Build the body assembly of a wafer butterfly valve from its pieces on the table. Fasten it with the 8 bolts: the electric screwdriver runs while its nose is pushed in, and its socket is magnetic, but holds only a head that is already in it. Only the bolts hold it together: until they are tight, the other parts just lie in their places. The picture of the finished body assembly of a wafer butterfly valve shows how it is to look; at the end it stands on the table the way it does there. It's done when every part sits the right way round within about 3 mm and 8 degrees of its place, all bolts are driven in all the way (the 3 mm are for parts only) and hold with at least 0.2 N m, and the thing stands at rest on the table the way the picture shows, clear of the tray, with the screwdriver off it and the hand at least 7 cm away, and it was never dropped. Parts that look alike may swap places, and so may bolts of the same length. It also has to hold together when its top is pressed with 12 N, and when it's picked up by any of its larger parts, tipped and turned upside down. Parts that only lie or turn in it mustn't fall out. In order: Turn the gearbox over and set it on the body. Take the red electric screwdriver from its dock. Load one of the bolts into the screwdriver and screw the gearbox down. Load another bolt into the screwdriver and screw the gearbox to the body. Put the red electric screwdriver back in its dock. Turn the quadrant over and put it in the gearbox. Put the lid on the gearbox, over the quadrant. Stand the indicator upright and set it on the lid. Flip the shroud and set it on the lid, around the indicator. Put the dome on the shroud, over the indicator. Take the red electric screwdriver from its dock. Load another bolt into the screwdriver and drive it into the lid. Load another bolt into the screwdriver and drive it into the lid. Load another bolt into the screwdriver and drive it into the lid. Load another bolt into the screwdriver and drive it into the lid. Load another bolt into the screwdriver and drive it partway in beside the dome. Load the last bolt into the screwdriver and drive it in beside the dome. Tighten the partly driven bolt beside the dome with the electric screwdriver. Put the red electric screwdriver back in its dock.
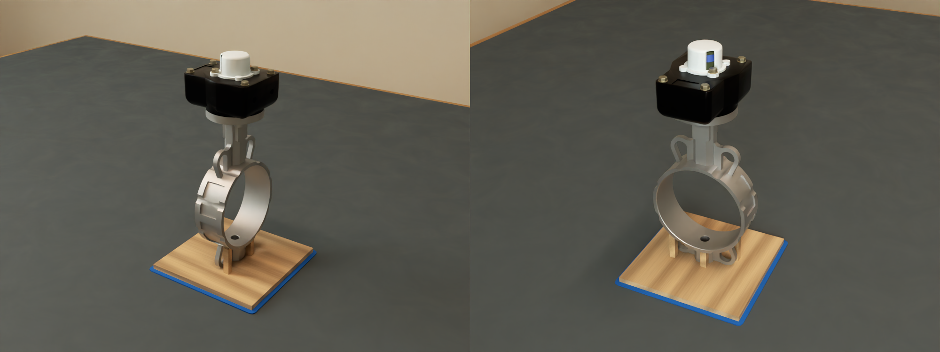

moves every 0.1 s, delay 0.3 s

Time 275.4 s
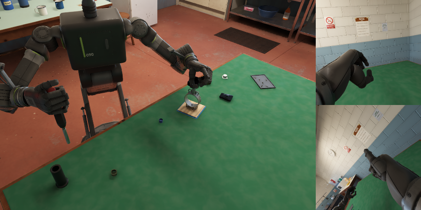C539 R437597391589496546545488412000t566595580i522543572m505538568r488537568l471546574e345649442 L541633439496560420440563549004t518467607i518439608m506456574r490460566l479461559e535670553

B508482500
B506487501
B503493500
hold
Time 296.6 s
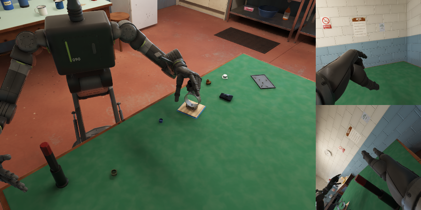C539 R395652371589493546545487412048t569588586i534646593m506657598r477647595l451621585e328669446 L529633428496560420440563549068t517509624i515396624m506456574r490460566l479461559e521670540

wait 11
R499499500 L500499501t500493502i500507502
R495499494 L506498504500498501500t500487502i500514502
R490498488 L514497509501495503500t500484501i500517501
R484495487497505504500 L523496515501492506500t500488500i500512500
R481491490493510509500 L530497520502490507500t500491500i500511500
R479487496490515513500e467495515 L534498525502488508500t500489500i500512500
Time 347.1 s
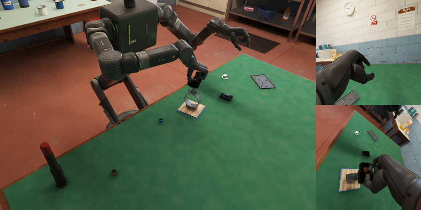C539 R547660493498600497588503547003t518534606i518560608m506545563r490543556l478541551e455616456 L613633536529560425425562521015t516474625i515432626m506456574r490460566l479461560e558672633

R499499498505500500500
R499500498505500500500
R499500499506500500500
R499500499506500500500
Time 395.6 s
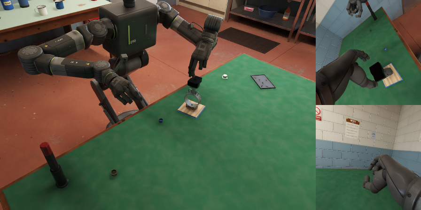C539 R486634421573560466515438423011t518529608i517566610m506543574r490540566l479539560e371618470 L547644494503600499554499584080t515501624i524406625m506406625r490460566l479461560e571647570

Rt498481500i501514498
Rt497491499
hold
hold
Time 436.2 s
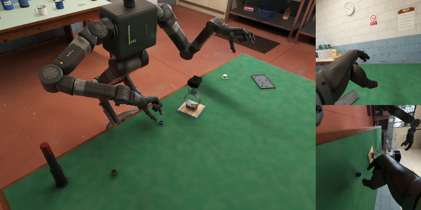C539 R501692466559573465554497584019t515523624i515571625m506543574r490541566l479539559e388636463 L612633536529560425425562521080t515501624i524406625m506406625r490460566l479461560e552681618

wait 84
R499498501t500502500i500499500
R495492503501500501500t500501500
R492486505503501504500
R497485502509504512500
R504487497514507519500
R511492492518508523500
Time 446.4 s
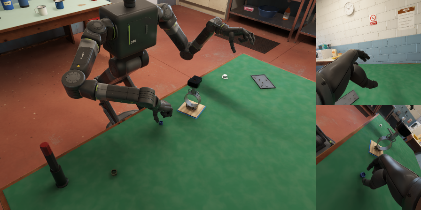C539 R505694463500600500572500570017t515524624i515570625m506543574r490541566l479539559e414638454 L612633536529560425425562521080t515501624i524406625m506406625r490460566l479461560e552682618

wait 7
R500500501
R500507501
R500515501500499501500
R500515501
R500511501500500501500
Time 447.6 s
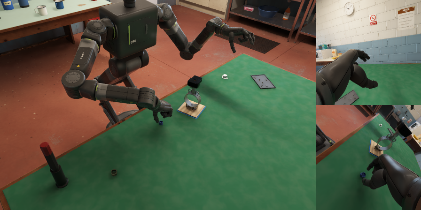C539 R505695463500600500572500570017t515524624i515570625m506543574r490541566l479539559e414638454 L612633536529560425425562521080t515501624i524406625m506406625r490460566l479461560e552682618

R499506501
R499504500
R499502500
hold
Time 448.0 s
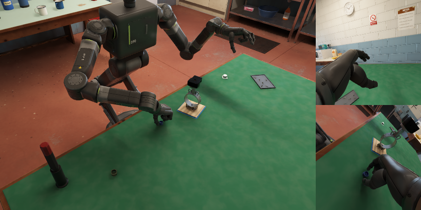C539 R505700463499600500571501570017t515524624i515570625m506543574r490541566l479539559e416640455 L612633536529560425425562521080t515501624i524406625m506406625r490460566l479461560e552682618

hold
Rt500504500i500496500
Rt500505499i500496499m500500499r500500499l500500499
Ri500496499m500500497r500500497l500500498
Rt500504499i500496499l501500497
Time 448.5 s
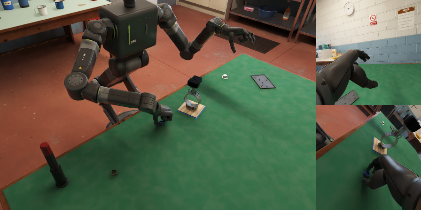C539 R505701463499600500571501570017t515524624i515570625m506543574r490541566l479539559e416641455 L612633536529560425425562521080t515501624i524406625m506406625r490460566l479461560e552682618

Rm500500497r500500497
Rm500500497r500500498l500501498
Rr500500498
Rt500501500i500499500l500501499
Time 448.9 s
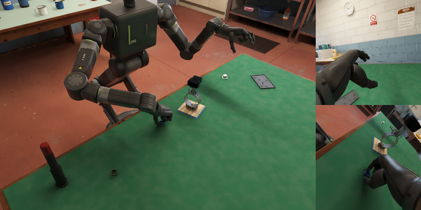C539 R505701463499600500571501570010t515529624i515566625m506543572r490541563l479539557e416641455 L612633536529560425425562521080t515501624i524406625m506406625r490460566l479461560e552682618

hold
hold
Rt500501500i500499500
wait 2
Rt500501500i500498500
R500496501
R499492501t500502500
R499488500
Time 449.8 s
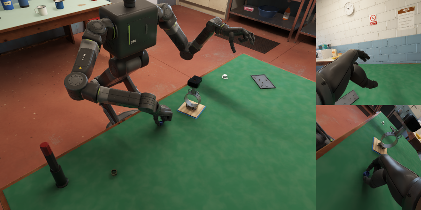C539 R505701463499600500571501570007t515531624i516564625m506543569r490541561l479540555e416641455 L612633536529560425425562521080t515501624i524406625m506406625r490460566l479461560e552682618

R499485500i500498500
R500484501t500502500
R500486501i500497499e500492498
R499491500t500503499i500496499
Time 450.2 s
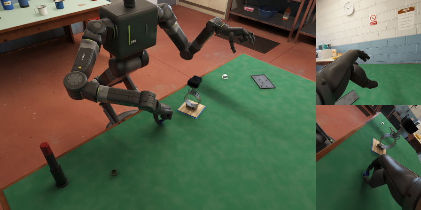C539 R505699463499600500571501570007t515532624i516564625m506543569r490541561l479540555e415640455 L612633536529560425425562521080t515501624i524406625m506406625r490460566l479461560e552682618

R499495500
hold
hold
hold
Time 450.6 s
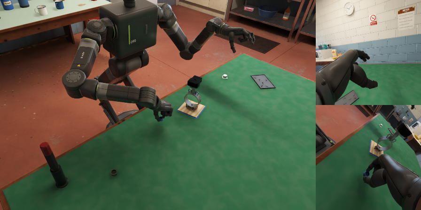C539 R505694463499600500571501570006t515532624i515563625m506543569r490541561l479540555e415637454 L612633536529560425425562521080t515501624i524406625m506406625r490460566l479461560e552681618

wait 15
R500494501
R500486501498499500500
R502479501493498501500
R504475502486497503500
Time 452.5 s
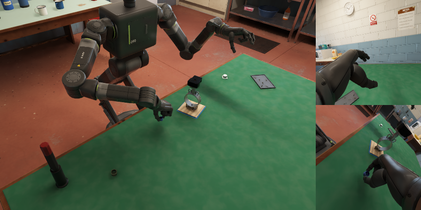C539 R505694463499600500571501570006t515532624i515563625m506543569r490541561l479540555e415637454 L612633536529560425425562521080t515501624i524406625m506406625r490460566l479461560e552681618

R505475503481496504500
R505475502478496505500
R506477501477495505500
R506478501476495505500
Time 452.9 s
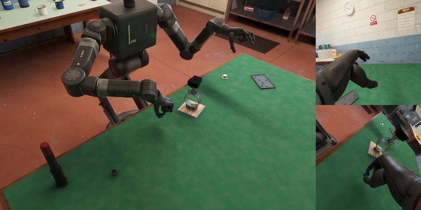C539 R506688463498600494570506571006t515532624i515563625m506543569r490541561l479540555e416633453 L612633536529560425425562521080t515501624i524406625m506406625r490460566l479461560e552681618

R506479502476495505500e523480497
R506479502475495505500
R506480502476495505500
R506481502476495505500
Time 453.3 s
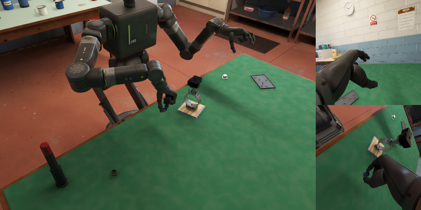C539 R508677462493591460563535569006t515532624i515563625m506543569r490541561l479540555e423626451 L612633536529560425425562521080t515501624i524406625m506406625r490460566l479461560e552681618

R506481502476495506500
R506481501476495505500t499502500
R505482501477495505500
R505482501479496504500
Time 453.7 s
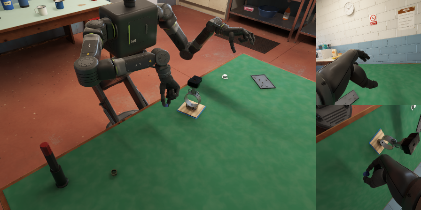C539 R511669462491572431556561556006t515532624i515563625m506543569r490541561l479540555e433619451 L612633536529560425425562521080t515501624i524406625m506406625r490460566l479461560e551681618

R504483501483497504500t500503499
R504484500486497503500
R503487499489498502500t501503499
R502489499492498502500
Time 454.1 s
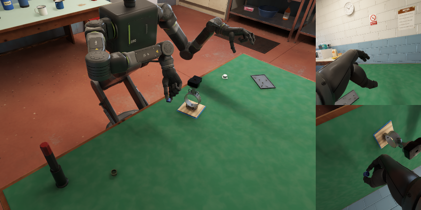C539 R513662461492548413548578539006t514532624i515563625m506543569r490541561l479540555e444614453 L612633536529560425425562521080t515501624i524406625m506406625r490460566l479461560e552681618

R500493500495499501500
R499496500
hold
hold
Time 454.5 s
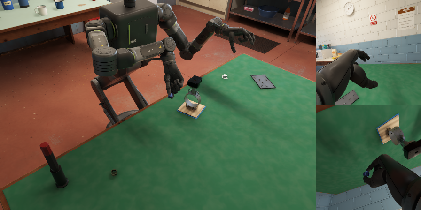C539 R515655461494531405544586525006t515532624i515563625m506543569r490541561l479540555e450610455 L612633536529560425425562521080t515501624i524406625m506406625r490460566l479461560e552681618

hold
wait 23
R499494501
R500486501501500500500
R504481504505502498500
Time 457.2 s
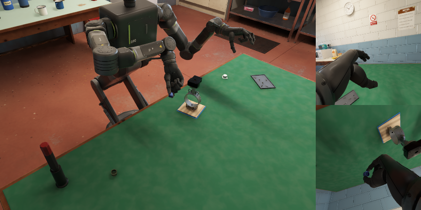C539 R516654460495528404544587523006t515532624i515563625m506543569r490541561l479540555e450610455 L612633536529560425425562521080t515501624i524406625m506406625r490460566l479461560e552681618

R510481510510505495500e506491503
R514485514514508493500
R517489516516509492500
R517493516518510491500
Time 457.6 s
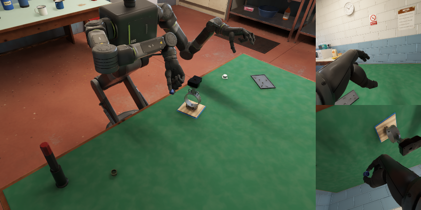C539 R516650461494531405544586525006t515532624i515563625m506543569r490541561l479540555e450608455 L612633536529560425425562521080t515501624i524406625m506406625r490460566l479461560e552681618

R516494515519510491500
R515495514519510491500
R514496514519510490500
R513496514519510490500
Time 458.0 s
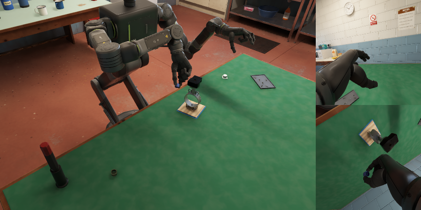C539 R524646469487555417558572538006t515532624i515563625m506543569r490541561l479540555e454607456 L612633536529560425425562521080t515501624i524406625m506406625r490460566l479461560e551681618

R513496513519509490500
R513496512519509491500
R513497512519510491500
R513497513519510491500
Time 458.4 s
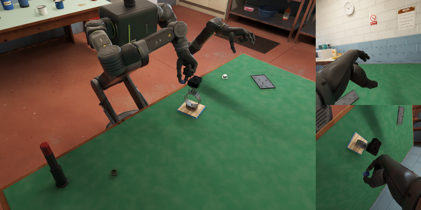C539 R530645475485576437572552545006t515532624i515563625m506543569r490541561l479540555e456611457 L612633536529560425425562521080t515501624i524406625m506406625r490460566l479461560e551681618

R513497513518510490500e497512498
R513498513518510490500
R514499513519510491500
R514500514518509491500
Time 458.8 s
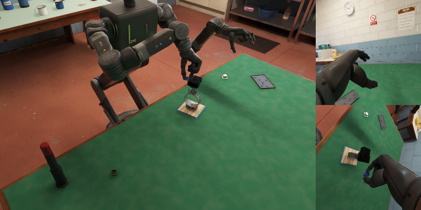C539 R536645481488592462584530546006t515532624i515563625m506543569r490541561l479540555e456616457 L612633536529560425425562521080t515501624i524406625m506406625r490460566l479461560e551681618

R513502514515508492500
R512505513512507493500
R510510511510505495500
R506513508506503497500
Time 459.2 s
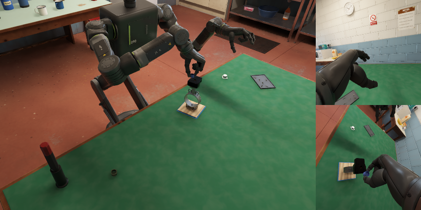C539 R542646488496599488592508539006t515532624i515563625m506543569r490541561l479540555e455622457 L612633536529560425425562521080t515501624i524406625m506406625r490460566l479461560e552682618

R502514504
R500510501501500499500
R499505500
hold
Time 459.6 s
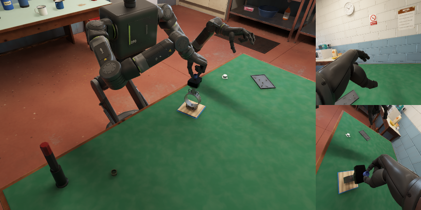C539 R546650492501600500594499533006t515532624i515563625m506543569r490541561l479540555e455628458 L612633536529560425425562521080t515501624i524406625m506406625r490460566l479461560e552682618

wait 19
Rt501503500
hold
hold
hold
